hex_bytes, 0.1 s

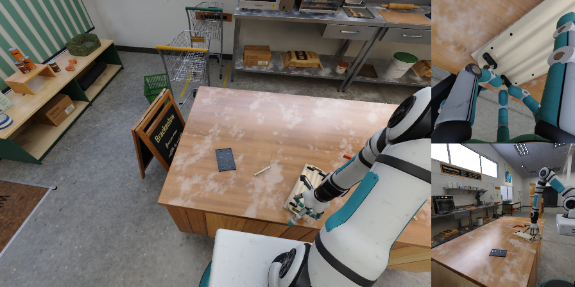R 406 852 302, -4 100 2, 83 5 -55, 17, tips 0 -16 133, 112 -36 130, 10 14 133, -9 13 133, -111 -36 131. Base. Camera 900, 0 78 62, 100 0 0

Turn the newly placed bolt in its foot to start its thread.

8037F97FA7F8804599E438008008008008008008008008008008008007F37FB802800800800
